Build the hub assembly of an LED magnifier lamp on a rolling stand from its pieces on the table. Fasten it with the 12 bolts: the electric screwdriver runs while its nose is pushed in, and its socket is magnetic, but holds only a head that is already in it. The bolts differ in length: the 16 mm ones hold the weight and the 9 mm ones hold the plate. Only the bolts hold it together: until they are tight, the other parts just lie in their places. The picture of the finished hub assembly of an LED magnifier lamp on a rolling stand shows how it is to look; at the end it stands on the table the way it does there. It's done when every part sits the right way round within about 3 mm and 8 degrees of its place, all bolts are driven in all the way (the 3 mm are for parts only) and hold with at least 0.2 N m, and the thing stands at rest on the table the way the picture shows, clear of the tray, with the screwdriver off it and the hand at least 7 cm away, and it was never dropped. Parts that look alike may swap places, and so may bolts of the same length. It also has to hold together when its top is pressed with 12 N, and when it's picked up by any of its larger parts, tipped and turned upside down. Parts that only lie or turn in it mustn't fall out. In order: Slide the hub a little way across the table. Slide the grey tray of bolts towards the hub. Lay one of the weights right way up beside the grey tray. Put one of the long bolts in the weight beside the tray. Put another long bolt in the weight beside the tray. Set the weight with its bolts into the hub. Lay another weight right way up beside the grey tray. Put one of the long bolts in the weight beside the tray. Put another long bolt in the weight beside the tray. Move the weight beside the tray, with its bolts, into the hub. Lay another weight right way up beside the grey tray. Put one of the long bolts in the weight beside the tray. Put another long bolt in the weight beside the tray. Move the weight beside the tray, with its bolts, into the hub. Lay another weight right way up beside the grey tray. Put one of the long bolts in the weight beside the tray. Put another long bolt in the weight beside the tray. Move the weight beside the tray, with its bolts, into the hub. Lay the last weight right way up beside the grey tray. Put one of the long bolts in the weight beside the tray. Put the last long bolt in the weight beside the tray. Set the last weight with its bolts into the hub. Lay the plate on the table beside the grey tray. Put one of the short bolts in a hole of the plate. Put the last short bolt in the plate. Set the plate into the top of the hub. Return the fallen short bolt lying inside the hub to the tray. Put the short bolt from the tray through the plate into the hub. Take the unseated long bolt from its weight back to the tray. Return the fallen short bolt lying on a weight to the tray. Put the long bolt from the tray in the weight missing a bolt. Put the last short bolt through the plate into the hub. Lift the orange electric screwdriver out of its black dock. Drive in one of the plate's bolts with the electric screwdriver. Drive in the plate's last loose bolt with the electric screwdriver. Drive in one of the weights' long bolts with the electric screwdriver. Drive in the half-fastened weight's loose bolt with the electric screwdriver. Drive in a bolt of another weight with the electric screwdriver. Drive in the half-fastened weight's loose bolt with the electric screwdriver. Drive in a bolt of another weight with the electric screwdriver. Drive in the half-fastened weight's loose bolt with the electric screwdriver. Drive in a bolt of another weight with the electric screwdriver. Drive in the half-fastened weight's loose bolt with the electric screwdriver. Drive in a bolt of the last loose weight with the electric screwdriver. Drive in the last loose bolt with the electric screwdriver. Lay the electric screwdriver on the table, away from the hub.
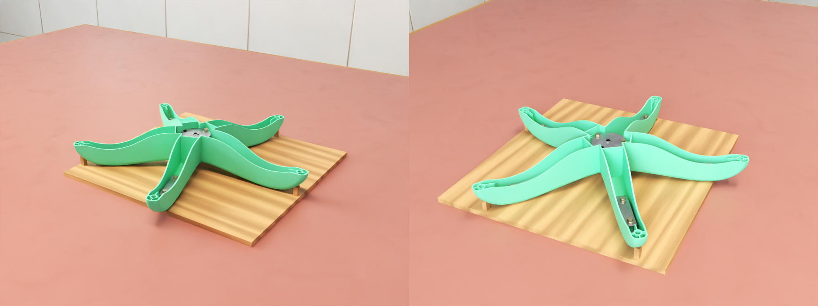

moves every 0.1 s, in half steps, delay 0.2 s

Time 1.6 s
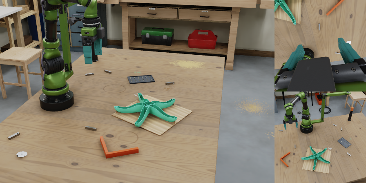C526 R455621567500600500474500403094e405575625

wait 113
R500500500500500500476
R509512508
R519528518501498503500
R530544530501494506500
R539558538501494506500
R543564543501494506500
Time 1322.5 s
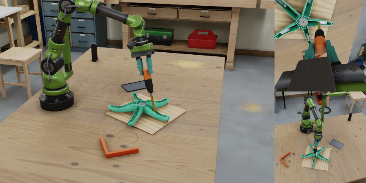C526 R509653602518594472592474471031e424579629

R518496483509500511500
R526494479513500516500
R528496476515500517500
R528498476515500517500
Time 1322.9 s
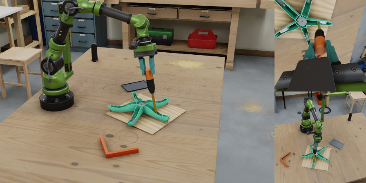C526 R513652599511597478594483470031e431583626

R527500477515500517500
R526502479513500516500
R523504480513500513500
R513504487509500508500
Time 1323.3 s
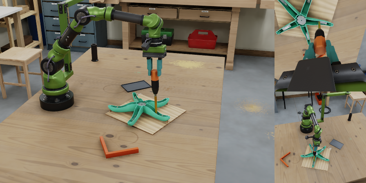C526 R519651594498599488595498469031e444593620

R502498497502500501500
R494498506497500498500
R490498508496500495500
R493498507496500495500
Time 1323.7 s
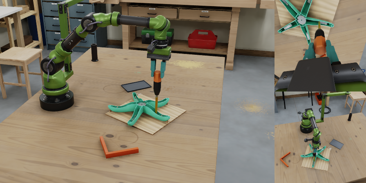C526 R520651592495600492595502469031e449597618

R495498504498500499500
R499498502
R501500498
R501502498
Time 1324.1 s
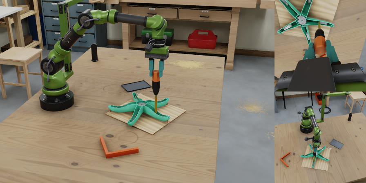C526 R519651594497599490595499469031e445594619

hold
hold
hold
hold
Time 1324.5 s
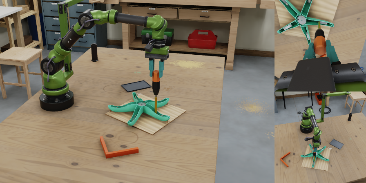C526 R519652594497599490595500469031e445594619

hold
hold
R500502500
R500506500
